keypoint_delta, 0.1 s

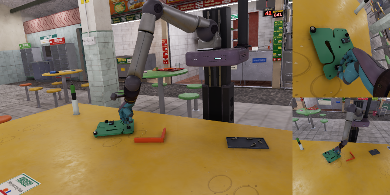R -127 386 1117, 14 99 -8, -61 15 78, 0, tips 17 34 107, 19 55 108, 7 44 71, -10 41 64, -21 40 58. Base. Camera 421, -2 22 98, 100 8 0

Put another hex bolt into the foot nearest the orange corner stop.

R505499495492503511492500511t500501499i500499500m500500500r500500500l500500500 B500500500
